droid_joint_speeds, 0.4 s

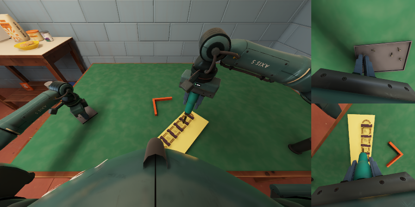R joints 88 42 -76 119 -86 102 -73, 380 -139 215, 0 0 -100, 50 86 0, 35. L joints 34 56 -37 89 -117 92 144, 458 403 15, 0 -1 -100, 81 59 0, 6. Torso joints 348. Base. Head 0 48. Camera 108 0 514, 67 0 -74, 0 -100 0

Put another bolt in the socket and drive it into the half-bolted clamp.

[0.00, 0.00, 0.00, 0.00, 0.00, 0.00, 0.00, 0.99, 0.00, 0.00, 0.00, -0.01, 0.00, 0.00, 0.00, 0.97, 0.000, 0.000, 0.000, 0.000, 0.00, 0.00]
